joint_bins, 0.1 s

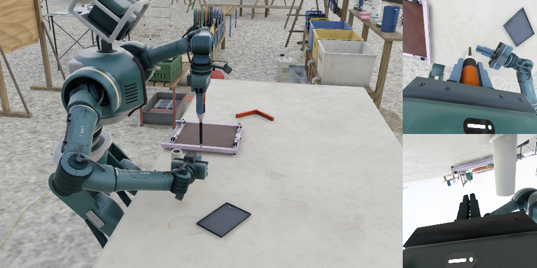R joints 31 70 -57 109 -21 47 -105, 381 -152 101, 9 99 -14, -100 9 0, 3. L joints 111 -5 -86 77 -69 96 84, 386 -110 270, 0 0 -100, 1 -100 0, 30. Torso joints 309. Base. Camera 586 -1352 738, -14 90 -41, 99 16 1

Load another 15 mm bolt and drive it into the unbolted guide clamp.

128 128 128 128 128 128 128 15 128 128 128 128 128 128 128 0 128 128 120 128
